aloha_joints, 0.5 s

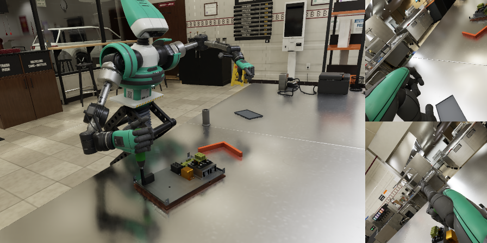R joints 18 42 33 63 122 -65 -1, 531 -541 194, 49 87 2, 86 -49 12, 0, tips 66 95 80, 22 41 74, 5 40 73, -11 38 72, -29 45 75. L joints 136 71 -130 108 102 -35 -4, 558 251 192, 14 -10 -98, -81 56 -17, 29, tips 17 -17 107, 16 -78 108, 6 -44 74, -10 -41 66, -21 -39 60. Torso joints 204. Base. Camera 1034 -1159 484, -51 80 -32, 85 52 -6
[2.365, 1.242, -2.262, 1.887, 1.778, -0.603, -0.078, 0.30, 0.017, -0.017, 0.107, 0.016, -0.078, 0.108, 0.006, -0.044, 0.074, -0.010, -0.041, 0.066, -0.021, -0.039, 0.060, 0.314, 0.735, 0.582, 1.095, 2.126, -1.143, -0.018, 0.00, 0.066, 0.095, 0.080, 0.022, 0.041, 0.074, 0.005, 0.040, 0.073, -0.011, 0.038, 0.072, -0.029, 0.045, 0.075, 0.204, 0.000, 0.000, 0.000]

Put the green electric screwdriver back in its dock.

[2.365, 1.240, -2.262, 1.886, 1.778, -0.603, -0.077, 0.30, 0.016, -0.017, 0.107, 0.015, -0.078, 0.107, 0.006, -0.044, 0.074, -0.010, -0.041, 0.065, -0.021, -0.039, 0.060, 0.320, 0.737, 0.585, 1.089, 2.130, -1.142, 0.003, 0.00, 0.064, 0.095, 0.080, 0.022, 0.044, 0.071, 0.005, 0.042, 0.069, -0.011, 0.039, 0.069, -0.029, 0.045, 0.074, 0.204, 0.000, 0.000, 0.000]
